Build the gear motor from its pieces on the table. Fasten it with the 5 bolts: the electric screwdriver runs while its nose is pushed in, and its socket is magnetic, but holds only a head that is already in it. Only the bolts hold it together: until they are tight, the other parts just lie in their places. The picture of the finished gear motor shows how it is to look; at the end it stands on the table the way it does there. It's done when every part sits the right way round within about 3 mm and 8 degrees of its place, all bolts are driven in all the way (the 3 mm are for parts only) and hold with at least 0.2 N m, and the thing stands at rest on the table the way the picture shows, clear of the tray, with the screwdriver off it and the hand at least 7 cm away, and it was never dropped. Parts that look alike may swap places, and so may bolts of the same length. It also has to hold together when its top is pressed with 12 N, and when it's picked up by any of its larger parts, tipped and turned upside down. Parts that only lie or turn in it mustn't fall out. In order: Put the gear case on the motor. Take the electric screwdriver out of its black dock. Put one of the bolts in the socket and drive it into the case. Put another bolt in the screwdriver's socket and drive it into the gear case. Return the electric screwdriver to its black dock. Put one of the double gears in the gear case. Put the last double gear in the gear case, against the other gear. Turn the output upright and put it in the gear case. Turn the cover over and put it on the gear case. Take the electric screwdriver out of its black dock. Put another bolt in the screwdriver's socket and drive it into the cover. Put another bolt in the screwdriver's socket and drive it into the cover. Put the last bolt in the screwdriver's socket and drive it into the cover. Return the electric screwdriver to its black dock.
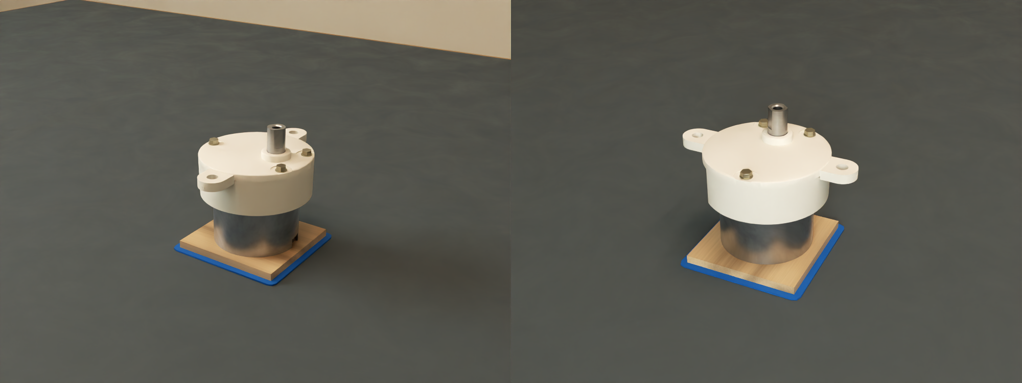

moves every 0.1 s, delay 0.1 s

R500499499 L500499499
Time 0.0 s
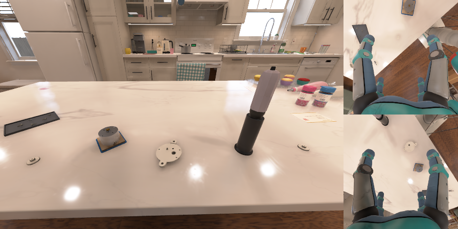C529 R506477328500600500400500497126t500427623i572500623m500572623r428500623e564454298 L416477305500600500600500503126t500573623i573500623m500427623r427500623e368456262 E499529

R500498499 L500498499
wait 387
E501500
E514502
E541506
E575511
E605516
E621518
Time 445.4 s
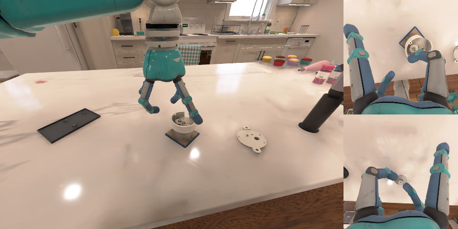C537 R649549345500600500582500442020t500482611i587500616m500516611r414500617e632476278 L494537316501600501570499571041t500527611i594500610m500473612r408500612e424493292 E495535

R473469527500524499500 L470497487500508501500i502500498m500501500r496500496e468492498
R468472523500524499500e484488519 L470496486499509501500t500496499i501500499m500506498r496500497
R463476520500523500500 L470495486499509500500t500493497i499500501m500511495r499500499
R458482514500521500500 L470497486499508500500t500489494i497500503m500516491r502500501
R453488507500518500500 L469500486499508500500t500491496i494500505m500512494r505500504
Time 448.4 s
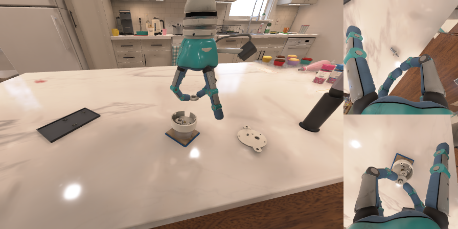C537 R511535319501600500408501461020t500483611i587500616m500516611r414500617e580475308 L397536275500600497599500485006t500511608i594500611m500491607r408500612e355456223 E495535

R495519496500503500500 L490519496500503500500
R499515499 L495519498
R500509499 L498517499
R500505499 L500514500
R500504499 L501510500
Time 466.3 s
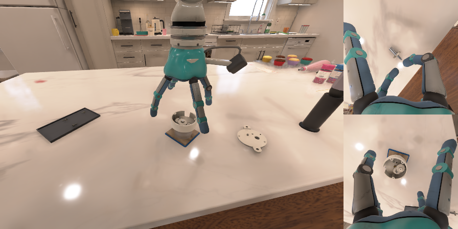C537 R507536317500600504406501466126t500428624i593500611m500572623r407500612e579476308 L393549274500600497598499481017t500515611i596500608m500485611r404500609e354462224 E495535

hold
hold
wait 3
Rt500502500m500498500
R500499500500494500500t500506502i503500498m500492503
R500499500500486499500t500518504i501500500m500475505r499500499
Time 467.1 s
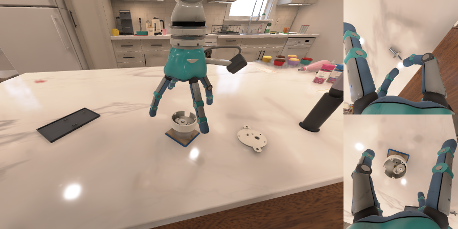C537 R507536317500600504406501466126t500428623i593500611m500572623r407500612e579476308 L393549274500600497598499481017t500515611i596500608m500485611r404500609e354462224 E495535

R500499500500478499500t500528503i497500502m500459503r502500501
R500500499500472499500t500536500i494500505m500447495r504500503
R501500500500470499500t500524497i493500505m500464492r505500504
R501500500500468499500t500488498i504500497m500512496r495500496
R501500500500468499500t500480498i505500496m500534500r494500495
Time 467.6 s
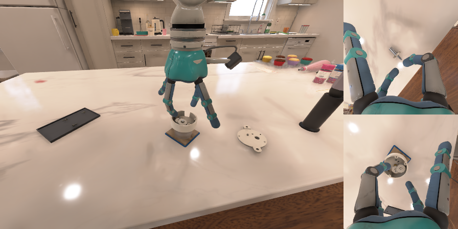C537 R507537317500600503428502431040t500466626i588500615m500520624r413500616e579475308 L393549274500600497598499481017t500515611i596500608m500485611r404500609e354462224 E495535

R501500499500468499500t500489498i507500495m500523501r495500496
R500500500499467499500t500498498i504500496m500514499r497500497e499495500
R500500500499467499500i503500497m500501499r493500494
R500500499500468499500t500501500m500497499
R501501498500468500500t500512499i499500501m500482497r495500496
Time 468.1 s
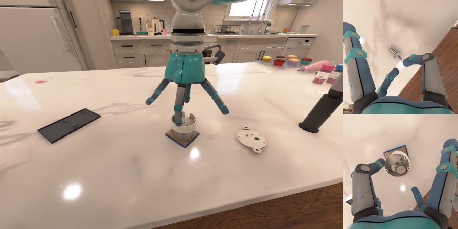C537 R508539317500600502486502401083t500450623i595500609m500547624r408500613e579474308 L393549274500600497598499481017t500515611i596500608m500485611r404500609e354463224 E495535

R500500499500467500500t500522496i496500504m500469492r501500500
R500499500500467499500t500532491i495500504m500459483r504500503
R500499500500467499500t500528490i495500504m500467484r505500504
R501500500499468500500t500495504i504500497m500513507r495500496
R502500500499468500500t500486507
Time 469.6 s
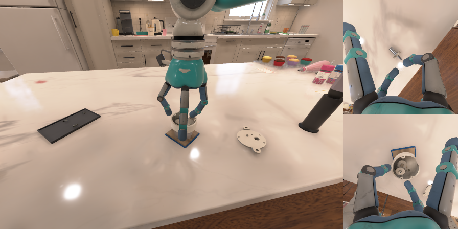C537 R508541318500600500600500491040t500466623i596500609m500520623r404500608e578473308 L393549274500600497598499481017t500515611i596500608m500485611r404500609e354463224 E495535

Rt500512500
Rt500501500m500496499
Rt500509496i498500502m500483492r503500503
Rt500519489i496500504m500471480r505500504
Rt500526483i495500504m500467471r505500504
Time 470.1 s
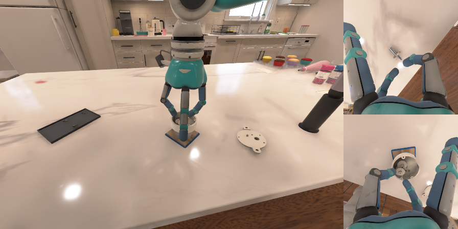C537 R508541318500600500600500492020t500479622i596500609m500512621r404500609e578473308 L393549274500600497598499481017t500515611i596500608m500485611r404500609e354463224 E495535

Rt500516490i494500505m500481484r505500504
Rt500509495i495500504m500490493r505500504
Rt500488506i498500501m500519510r501500500
Rt500493506i505500496r494500495
R500502499i505500496
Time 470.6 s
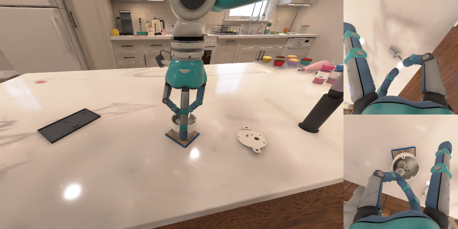C537 R508541318500600500600500491000t500489619i589500615m500499614r411500615e578473308 L393549274500600497598499481017t500515611i596500608m500485611r404500609e354463224 E495535

R500507499
R500510499i503500497
R500510499i503500497m500501501r499500499
R500507499i503500497
R500504499i502500498
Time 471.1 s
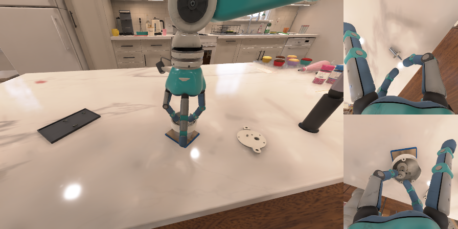C537 R508546318500600500600500491020t500483624i593500612m500517623r404500609e578475308 L393549274500600497598499481017t500515611i596500608m500485611r404500609e354463224 E495535

hold
R500500499
Ri502500498
Ri502500498
hold
hold
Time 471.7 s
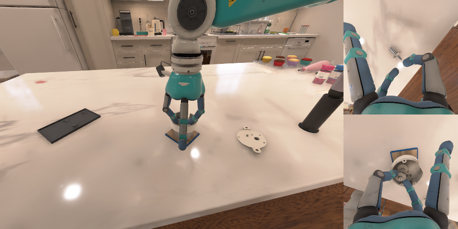C537 R508547317500600500600500491020t500484623i590500614m500517623r404500609e578476308 L393550274500600497598499481017t500515611i596500608m500485611r404500609e354463224 E495535

Ri504500497
Ri506500494m500496500
Rm500495500
Rt500501500m500499500
Rt500505498i503500497m500495497r501500501
R500499500t500507497i501500500m500492495r505500504
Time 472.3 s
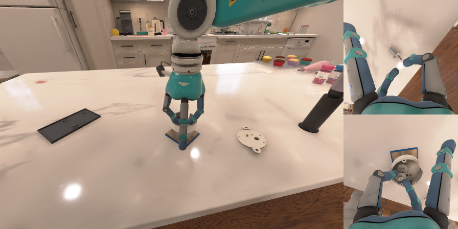C537 R508547317500600500600500491018t500484623i593500612m500515624r404500609e578476308 L393549274500600497598499481017t500515611i596500608m500485611r404500609e354463224 E495535

Rt500507497i498500501m500491495
Rt500505498i496500503m500491496r505500504
R500498500i495500504r505500504
R500497500i494500504r505500504
R500496500i494500504r506500504
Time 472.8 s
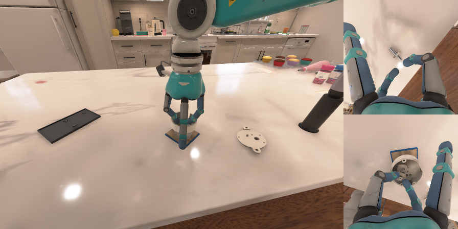C537 R508547317500600500600500491013t500487622i589500615m500513622r411500614e578476308 L393550274500600497598499481017t500515611i596500608m500485611r404500609e354463224 E495535

Rr506500504
R500496499i495500503r506500504
R500497498500501500500r506500503
R500498499500502500500i496500502
R500499499r503500502
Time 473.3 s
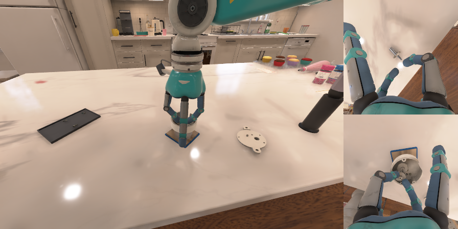C537 R508546317500600500600500490013t500487622i581500620m500513622r420500620e578476308 L393549274500600497598499481017t500515611i596500608m500485611r404500609e354463224 E495535

R500500499i498500501r504500502
Ri497500501
R500499499500501500500r501500500
R500499499500503500500r501500500
R501499499500505500500i498500501r501500500
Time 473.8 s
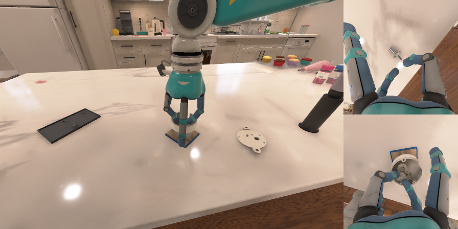C537 R508547317500600500599500488013t500487622i577500621m500513622r423500621e578476308 L393549274500600497598499481017t500515611i596500608m500485611r404500609e354463224 E495535

R501499499500504500500
R501499499500500500500
R500499499500496500500
R500499499500494500500
R500499499500494500500
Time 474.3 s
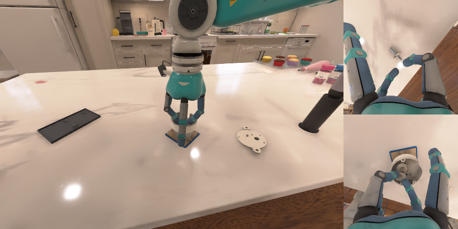C537 R508547317500600500599500489013t500487623i575500622m500513622r425500622e578476308 L393549274500600497598499481017t500515611i596500608m500485611r404500609e354463224 E495535

R500498499500494500500
R500498498500495500500
R500499499500499500500
R500499499500503500500
R500499499500505500500
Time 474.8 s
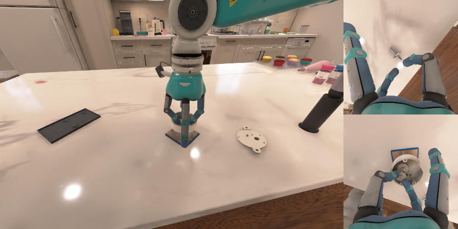C537 R508548317500600500600500493013t500487623i575500622m500513622r425500622e578476308 L393549274500600497598499481017t500515611i596500608m500485611r404500609e354463224 E495535

R500498499500505500500
R500499499
R501499499500500500500
hold
R500499499
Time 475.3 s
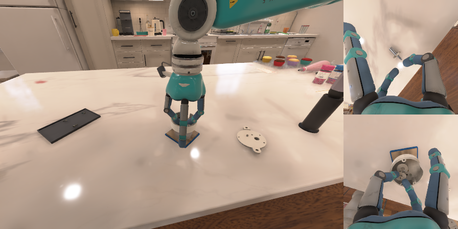C537 R508548317500600500599500490013t500486623i575500622m500512622r425500622e578477308 L393550274500600497598499481017t500515611i596500608m500485611r404500609e354463224 E495535

hold
hold
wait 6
Rt500505498i503500498m500494497r497500499
Rt500501499i512500494m500499499r490500495
Rt500498500i515500491m500503500r483500490
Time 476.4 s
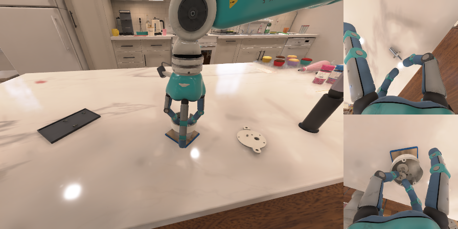C537 R508548317500600500599500490013t500486623i579500620m500513622r421500620e578477308 L393549274500600497598499481017t500515611i596500608m500485611r404500609e354463224 E495535

Rt500497501i517500488m500504501r485500490
Rt500496501m500505501r489500492
Rr493500495
R500494500t500497501m500504501
R500488501t500496501m500505501
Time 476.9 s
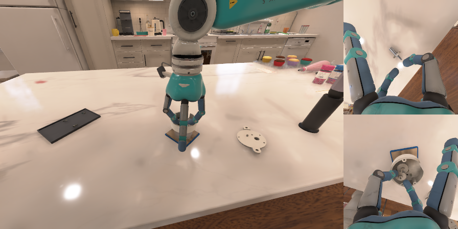C537 R508548317500600499599500490020t500483623i595500609m500517623r404500609e578477308 L393549274500600497598499481017t500515611i596500608m500485611r404500609e354463224 E495535

R500484501t500491500m500507500r499500499
R500484500t500498500m500501500
R500484500t500493500m500507500
R500484500m500505500
R500486500t500491500m500510500
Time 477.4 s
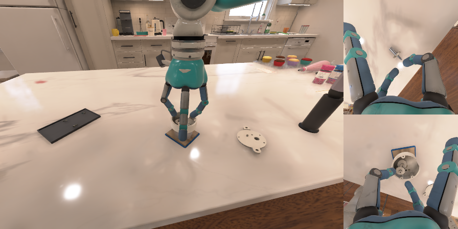C537 R508540317500600500599500490037t500474624i596500608m500525623r405500610e579472308 L393549274500600497598499481017t500515611i596500608m500485611r404500609e354463224 E495535

R500488499t500489500m500512500
R500492499
hold
hold
hold
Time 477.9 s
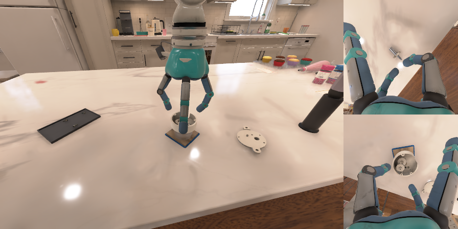C537 R508537317500600500599500490060t500463624i596500608m500536623r405500610e579471308 L393549274500600497598499481017t500515611i596500608m500485611r404500609e354463224 E495535

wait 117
L500500500499500500500
L500505499498499501500
L500512498497498501500
L499519497496498501500
L499521497496498501500
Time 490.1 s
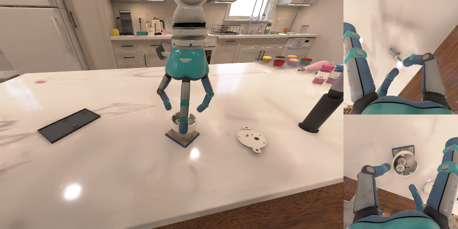C537 R508537317500600500599500490060t500463624i596500608m500537623r405500610e579471308 L392552273499600494599500483017t500515611i596500608m500485611r404500609e354466225 E495535

L500518498498498501500
L500512498
L500506498
hold
hold
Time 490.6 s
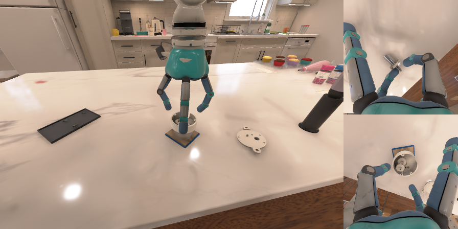C537 R508537317500600500599500490060t500463624i596500608m500537623r405500610e579471308 L392561272498599490599500485017t500515611i596500608m500485611r404500609e354473227 E495535

Lt500495500m500505500
hold
Lt500495500m500505500
Lt500495500m500505500
Lt500495500m500505500
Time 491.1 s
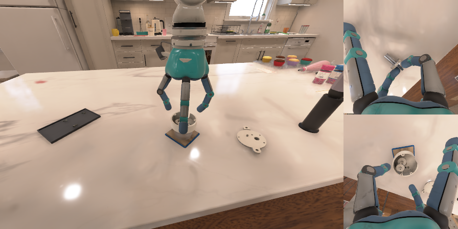C537 R508537317500600500599500490060t500463624i596500608m500537623r405500610e579471308 L392561272498600490599500485008t500510611i596500608m500489611r404500609e354473227 E495535

Lt500495500m500505500
Lt500499499m500502498
Lt500498497i499500501m500505495r501500502
Lt500496495i496500504m500508493r504500503
Lt500495496i493500505r505500504
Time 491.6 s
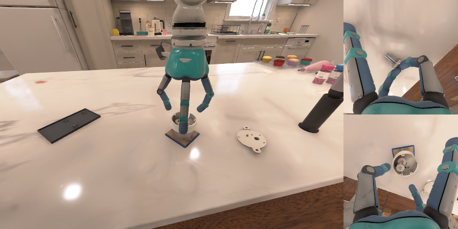C537 R508537317500600500599500490060t500463624i596500608m500537623r405500610e579471308 L392561273498600490599500485001t500507611i596500609m500492611r404500609e354473227 E495535

Li494500505r505500504
Li495500504r505500504
Li494500504r505500504
Lr506500504
Li494500504r506500504
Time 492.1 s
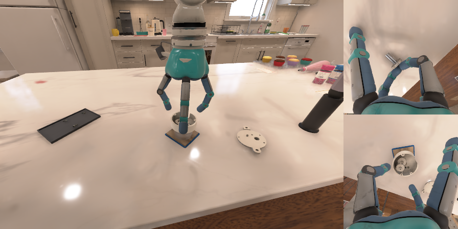C537 R508537317500600500599500490060t500463624i596500608m500537623r405500610e579471308 L392561273498600490599500485000t500506610i588500615m500493610r412500615e354473227 E495535

Li494500504r506500503
Lr506500503
Lr506500503
Rt500498500i499500501m500502500r500500499 Lr505500503
Rt500488502i493500505m500512502r506500504 Lr504500502
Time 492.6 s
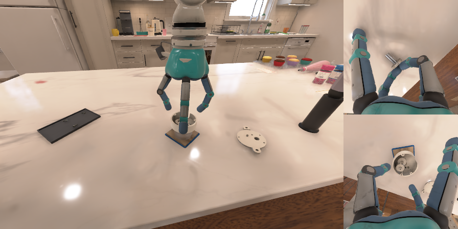C537 R508537317500600500599500490060t500463624i596500608m500537623r405500610e579471308 L392561273498600491599500485000t500506610i586500617m500493610r421500620e354473227 E495535

Rt500477502i485500511m500524502r514500509
Rt500473501i480500513m500531500r518500511 Lm500507496
Rt500477498i483500510m500525498r514500507
Rt500486497r507500502
Rr501500499 Lt500495497
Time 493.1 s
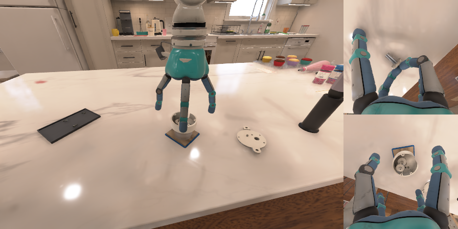C537 R508537317500600500599500490120t500434625i578500621m500567625r426500624e579471308 L392561273498600491599500485000t500506610i586500617m500493611r424500622e354473227 E495535

Lm500508495
hold
Lm500508494
hold
hold
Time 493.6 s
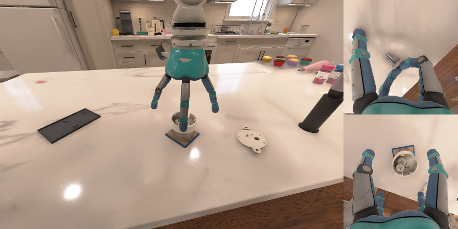C537 R508537317500600500599500490126t500427623i573500623m500572624r427500623e579471308 L392561273498600491599500485000t500506611i586500617m500493611r424500622e354473227 E495535

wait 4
Rt500503500i497500500m500497499r503500500 L500498499
R501496499500506502500t500509503i486500504m500486504r514500504 L500492500
R501494499500513504500t500521504i469500505m500470505r531500505 L501485501499501500500
R502492498499519506500t500532503i452500500m500453500r548500500 L508478503500503497500i497500502e500486502
R501490498498523508500t500532500i452500494m500452494r548500494 L516474506501507494500i498500501
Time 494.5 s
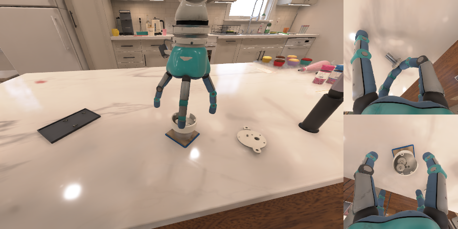C537 R508536317497600500598503481109t500437626i560500627m500559627r441500626e581471308 L392558273498599490599500485000t500506611i583500619m500493611r424500622e354471227 E495535

R501489498497525508500t500525495i465500489m500464489r535500489 L526478511502511491500
R502490498496526508500t500490496i521500497m500521497r479500497 L535484514503515487500
R502489498495526508500t500476497i540500501m500540501r460500501 L540488517504517486500i499500500
R502489498495525508500t500494500i518500503m500518503r482500503e516498496 L542488518505517486500i498500501
R502489498494525508500t500511499i498500499m500498499r502500499 L542488517506516486500i498500501
